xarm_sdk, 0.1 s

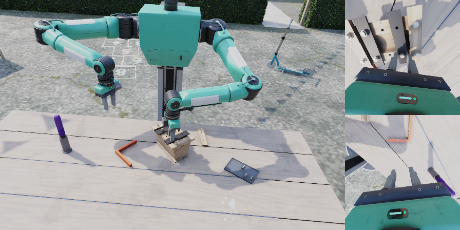R 483 -251 1010, 0 0 -100, 87 -50 0, 37. L 547 57 900, -1 0 -100, 94 34 -1, 26. Base. Camera 1412 95 1659, -81 -4 -59, -7 100 4
right.set_servo_cartesian([483.0, -250.5, 1010.3, -179.9, -0.1, 60.2])
right.set_gripper_position(287)
left.set_servo_cartesian([547.1, 57.3, 900.3, -179.6, -0.3, 109.7])
left.set_gripper_position(197)
base.move(0.0, 0.0, 0.0)

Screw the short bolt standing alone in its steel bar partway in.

right.set_servo_cartesian([483.0, -250.5, 1010.5, -179.9, 0.0, 60.2])
left.set_servo_cartesian([547.5, 56.6, 900.4, -179.5, -0.4, 137.1])
